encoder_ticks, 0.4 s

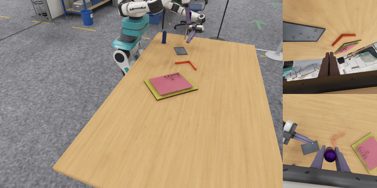R joints 106 29 -79 94 92 -102 65, 508 -116 329, 25 0 -97, 0 -100 0, 32. L joints 65 24 -69 57 125 -78 77, 519 11 119, -26 -81 -52, 88 -42 22, 2. Torso joints 340. Base. Camera 647 -1538 783, -26 72 -64, 94 34 0
3250,2378,1153,3112,3089,891,2785,32,2785,2323,1259,2692,3466,1166,2921,2,340,0,0,2048

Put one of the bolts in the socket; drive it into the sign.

3246,2321,1144,3048,3071,903,2775,0,2747,2303,1289,2629,3573,1188,2977,3,339,0,0,2048
